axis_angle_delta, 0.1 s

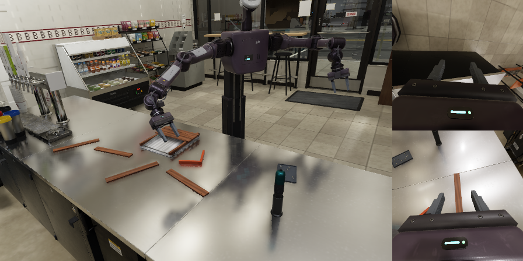R 516 -715 233, 67 24 -70, 34 -94 0, 64. L 524 390 293, 33 9 -94, 78 53 33, 60. Base. Camera 1562 -984 751, -85 32 -42, 38 92 -6

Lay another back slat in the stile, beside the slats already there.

right position: 0.0 0.0 -3.5; rotation: 0.10 0.98 0.15 0.2
left position: 0.0 -0.1 -3.5
base: 0.0 0.0 0.0
